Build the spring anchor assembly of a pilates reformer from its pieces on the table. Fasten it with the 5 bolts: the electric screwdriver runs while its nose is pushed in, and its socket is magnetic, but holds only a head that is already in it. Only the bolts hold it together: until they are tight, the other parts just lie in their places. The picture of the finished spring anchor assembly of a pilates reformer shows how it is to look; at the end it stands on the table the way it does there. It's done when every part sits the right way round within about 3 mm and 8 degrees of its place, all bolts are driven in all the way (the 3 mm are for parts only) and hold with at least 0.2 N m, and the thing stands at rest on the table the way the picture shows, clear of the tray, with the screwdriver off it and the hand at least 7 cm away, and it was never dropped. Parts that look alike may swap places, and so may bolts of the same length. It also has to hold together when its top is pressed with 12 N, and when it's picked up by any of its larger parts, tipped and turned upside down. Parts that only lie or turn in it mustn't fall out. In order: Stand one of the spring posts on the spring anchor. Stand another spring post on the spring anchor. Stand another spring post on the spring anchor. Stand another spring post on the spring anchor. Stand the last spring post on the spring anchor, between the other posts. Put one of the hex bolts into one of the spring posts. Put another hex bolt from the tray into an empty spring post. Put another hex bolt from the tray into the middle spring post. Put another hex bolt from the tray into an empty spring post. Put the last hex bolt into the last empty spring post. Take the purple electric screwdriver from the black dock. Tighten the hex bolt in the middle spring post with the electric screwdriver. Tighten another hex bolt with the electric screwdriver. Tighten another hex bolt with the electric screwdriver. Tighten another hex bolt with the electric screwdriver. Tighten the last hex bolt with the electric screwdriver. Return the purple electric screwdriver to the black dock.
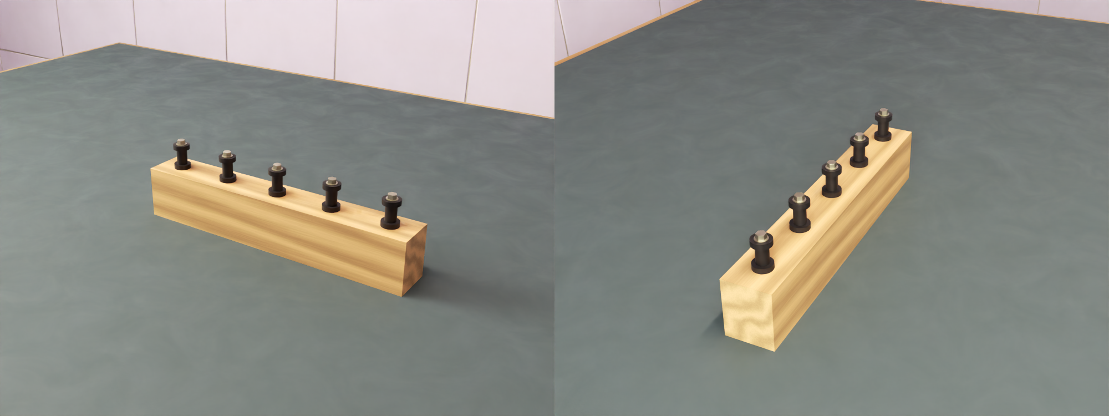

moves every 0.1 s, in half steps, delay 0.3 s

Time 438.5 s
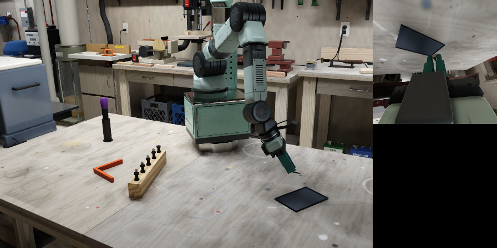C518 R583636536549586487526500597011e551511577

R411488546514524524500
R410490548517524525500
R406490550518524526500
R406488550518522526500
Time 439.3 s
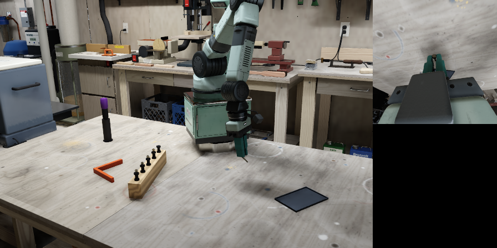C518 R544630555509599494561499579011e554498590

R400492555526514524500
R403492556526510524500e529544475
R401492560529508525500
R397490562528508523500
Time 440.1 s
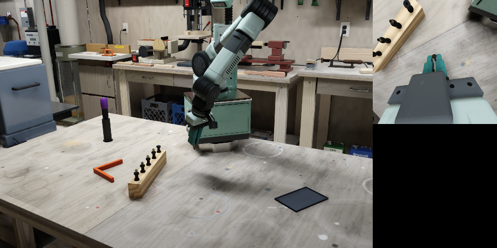C518 R500625580477592531576498564011e563510584

R420504546524498521500
R437506535519498516500
R455510527514498512500
R474518515509498506500
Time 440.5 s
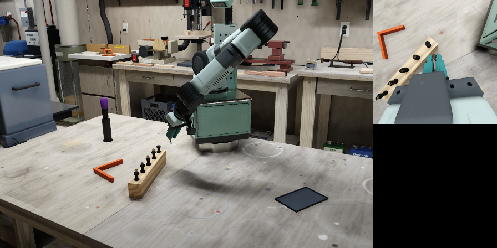C518 R478624592463579550578497563011e561525574

R491518505
hold
R500502500
hold
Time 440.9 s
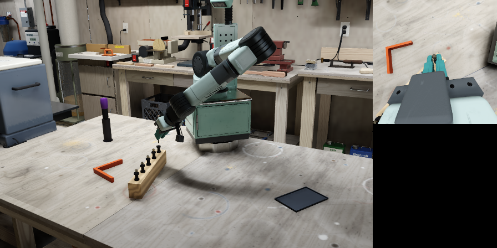C518 R468626598456569557577497563011e559537568

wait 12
R501502502
R501504502
R501504502
R500504500
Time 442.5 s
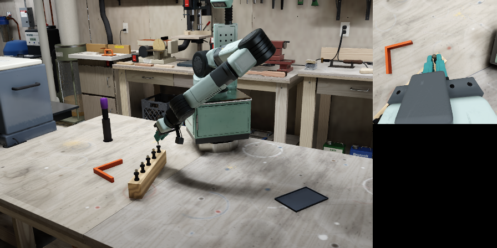C518 R468627598456569557577497564011e559537568

R500504500
R501504497
hold
hold
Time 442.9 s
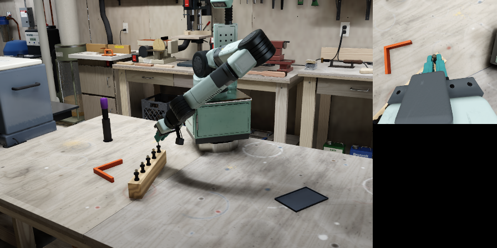C518 R468628599456569557577497564011e559538567

R500502500
hold
R500502500
R500502500
R500500500
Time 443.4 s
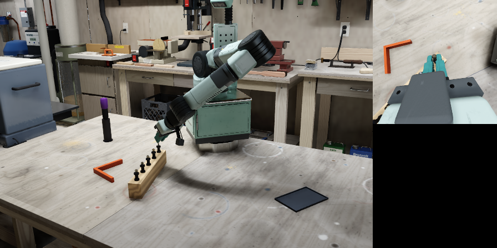C518 R468629598456569557577497564011e559538567

hold
hold
hold
hold
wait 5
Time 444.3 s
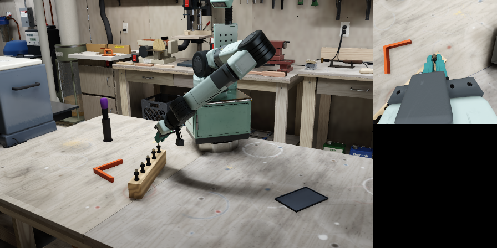C518 R468629598456569557577497564011e559539567

R502500499
R502502499
hold
hold
R501502502500500500500
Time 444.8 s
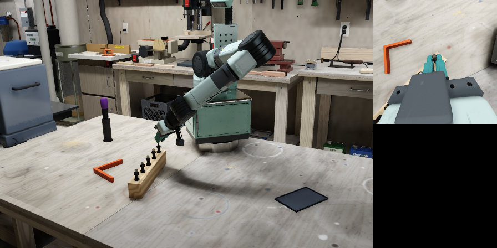C518 R468629598456569557577497564011e559539567

hold
R501500502
R499500503
R498502501
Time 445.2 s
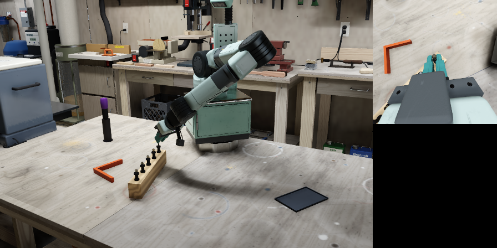C518 R468629598455569557577497564011e559539567

R497502499
R498502497
hold
R501500497
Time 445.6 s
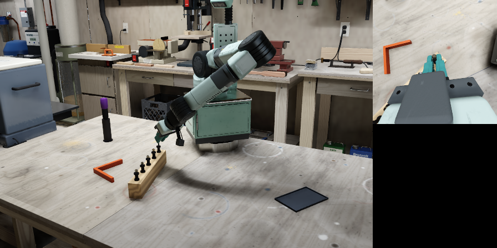C518 R468629599456569557577497563011e559539567

hold
hold
R501502502
hold
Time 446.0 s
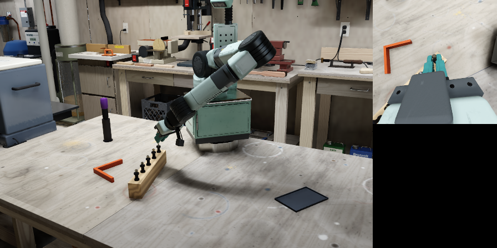C518 R468629598455569557577497563011e559539567

hold
hold
hold
hold
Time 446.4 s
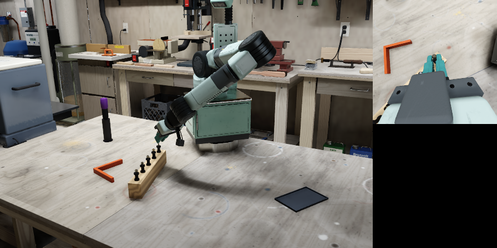C518 R468629598455569557577497563011e559539567

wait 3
R501500497
hold
R502502499
hold
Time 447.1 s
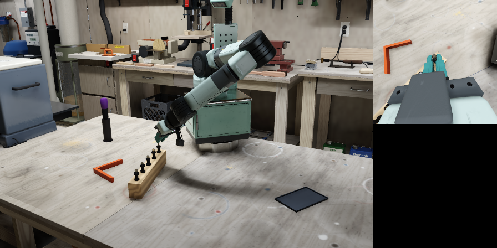C518 R468629598455569557577497563011e559539567

R501500502
R502500503
R500502504
hold
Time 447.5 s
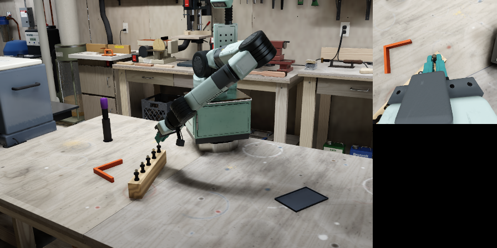C518 R469629598455569557577497563011e560539567

R497500502
hold
R496502500
R496502498
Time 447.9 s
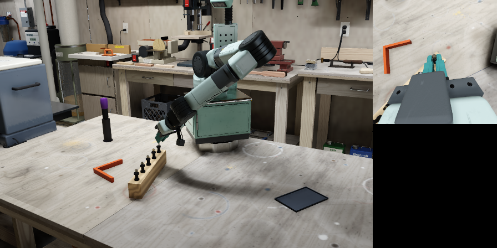C518 R469629599455569557577497563011e560539567

R498500497
R500500496
hold
R502500499
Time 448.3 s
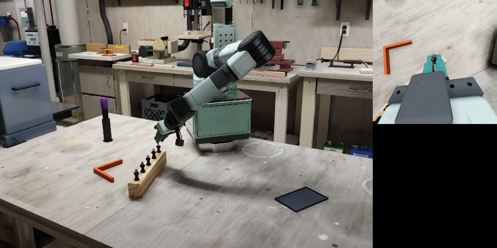C518 R468629599456569557577497563011e559539567

R503502498
hold
R501500502
R500500504
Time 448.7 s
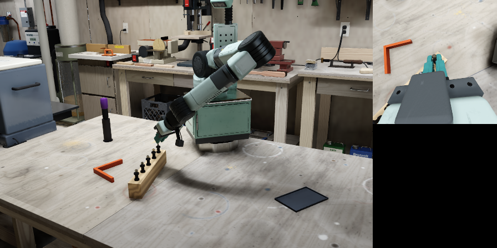C518 R468629598455569557577497564011e559539567

hold
hold
hold
hold
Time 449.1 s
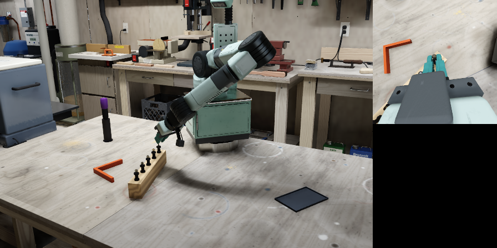C518 R468630598455569557577497564011e559539567

hold
R500502500
R500506500
R500508500
R500508500
R500508500
R500510500
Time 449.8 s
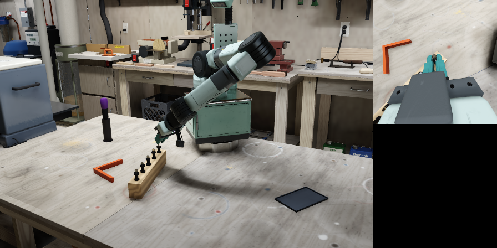C518 R468630598456569557577497563011e559540567

R498510501
R498508501
R500506500
R499508498
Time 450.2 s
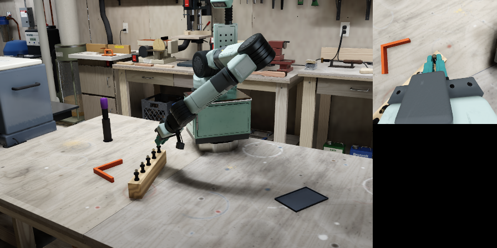C518 R468632598455569557577497563011e559541566

R497508499
R498506501
R501504502
R501504502
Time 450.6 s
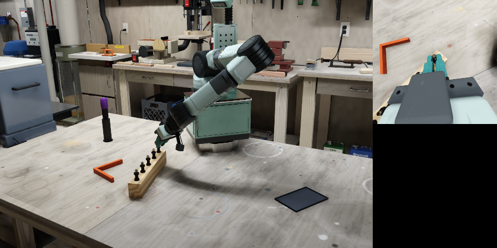C518 R468634598455569557577497564011e558542566

R501504502
hold
hold
hold
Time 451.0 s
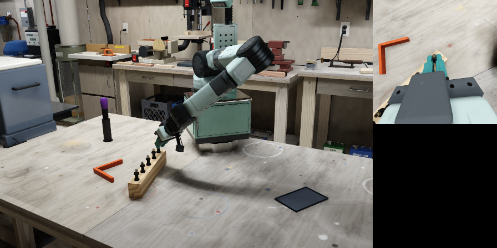C518 R468635599455569557577497563011e558543565

hold
hold
R500500500500500500514
hold
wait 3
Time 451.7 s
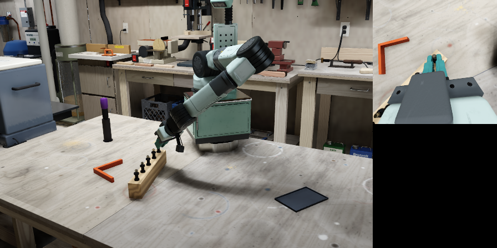C518 R468635599455569557577497564017e558543565

hold
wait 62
R500494500
R501472497
R496450498499500498500
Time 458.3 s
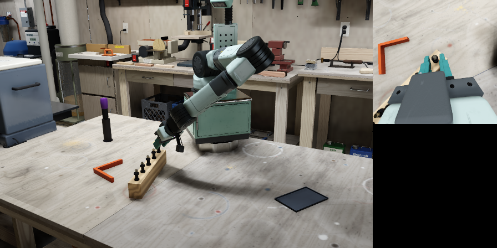C518 R468635599455569557577497564025e558543565

R480432498496500498500
R461426500495502496500
R440430508491502494500
R423440519489500493500
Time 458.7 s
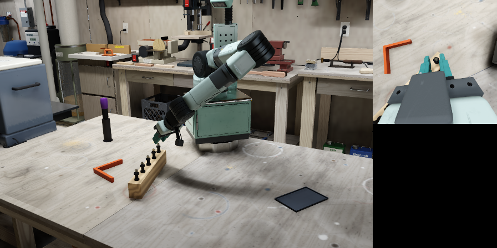C518 R468629598456569557577497564025e558539567

R416450527488498491500
R414460531487494489533
R414468536487490489500
R414470540484488489500
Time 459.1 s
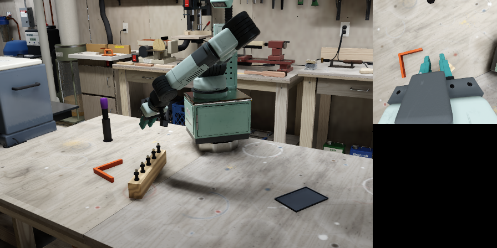C518 R453613601460576552577497563025e546523568

R418474542483484487500
R423476546485480486500
R426476552486476485500
R433476555486472485500
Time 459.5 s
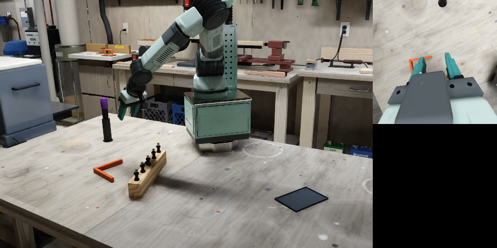C518 R434606609465585539572498569057e520506576

R441480561486472485500
R448484562488470484500
R453488558490468483500
R455488560491468485500
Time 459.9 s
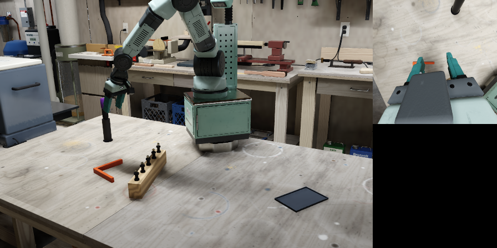C518 R418601620469592523557498582058e497491596

R462488560491468485500
R469486561492468484500
R473486560495468484500
R480490559496466486500
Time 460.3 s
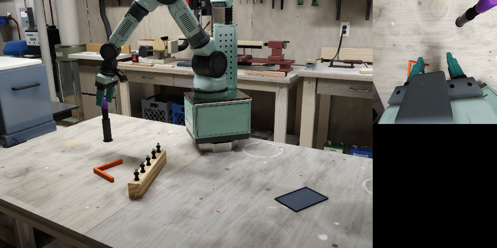C518 R408598633477597510536499593058e482486618

R484494559498466485500
R487494559498466485500
R488492558499466487500
R489490560501466486500
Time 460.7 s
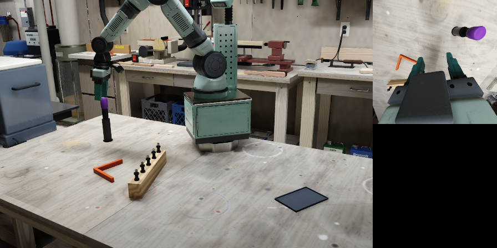C518 R402596646487599502511499599058e474486632

R491494562502466485500
R492498561502468487500
R495504557503468489500
R496508551504470491500
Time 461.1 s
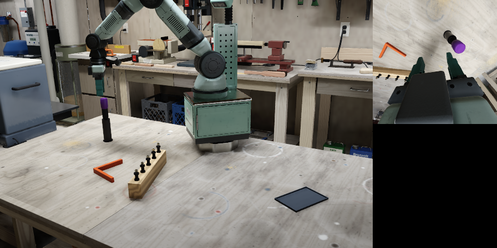C518 R400594659499600500484500599058e467490641

R498512543504476491500
R500514535503482493500
R500520523502488496500
R500520512502494499500
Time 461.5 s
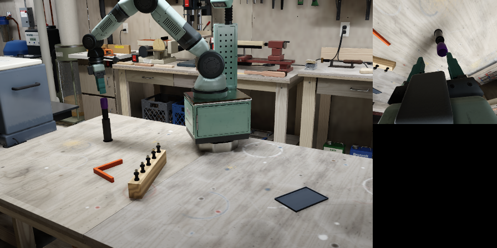C518 R398595671507600503462500592058e462494647

R500514504
R501504502500500500500
hold
hold
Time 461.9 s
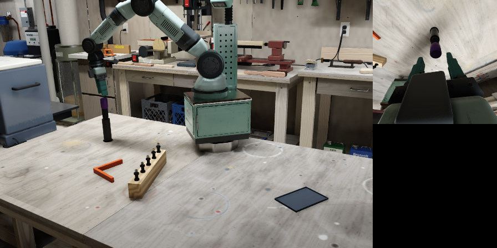C518 R398599676509599505455500589058e458497649

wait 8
R501512502
R501530506
R504546507
R504556502
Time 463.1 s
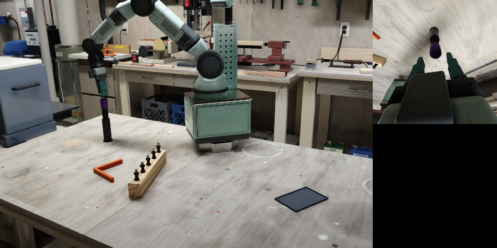C518 R399599676509599505455500589058e458497649

R502552499
R501540502
R501528502
R500520500
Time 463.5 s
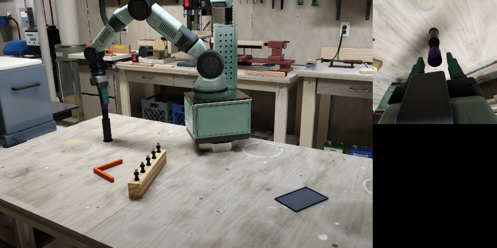C518 R399610677509599505455500589058e455501650

R500514500
R498510501
R498506501
R499506498
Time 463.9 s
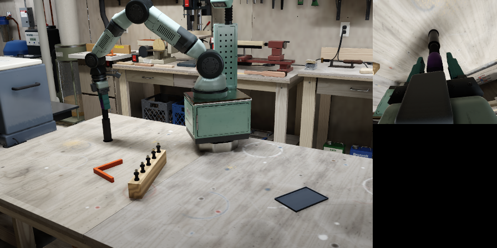C518 R399616677509599505455500589058e452504651

hold
R500504500
R500504500500500500460
R500502500500500500460
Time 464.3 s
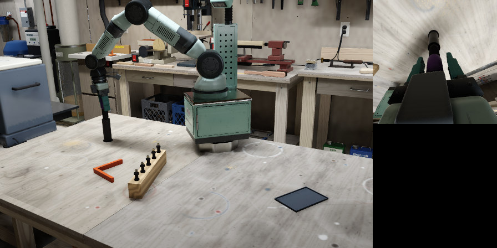C518 R399617677509599505455500589058e451505651

R500500500500500500460
hold
R500498500500500500460
R500500500500500500465
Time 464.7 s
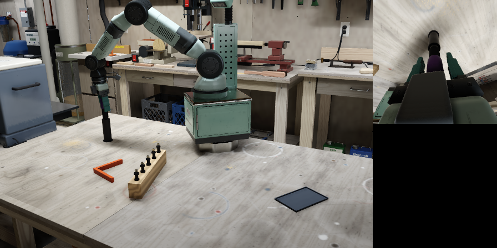C518 R399618677509599505455500589051e451506651

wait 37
R500494500
R502486499
R500472500
R497458499
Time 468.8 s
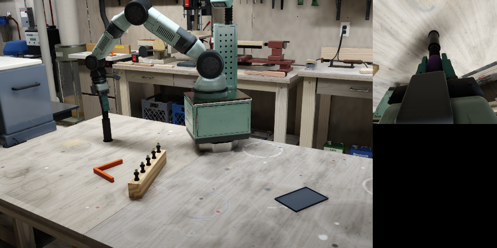C518 R399618677509599504455500589035e451506651

R499444498
R501436497
R501428497
R501424502
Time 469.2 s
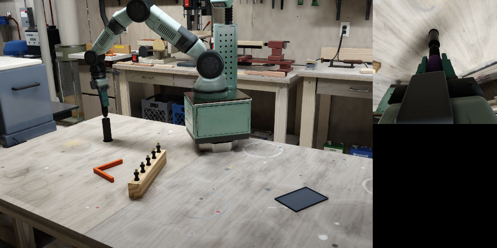C518 R399612677509599505455500589035e453503650

R501424502
R501426497
R504446491
R512468481500502500500
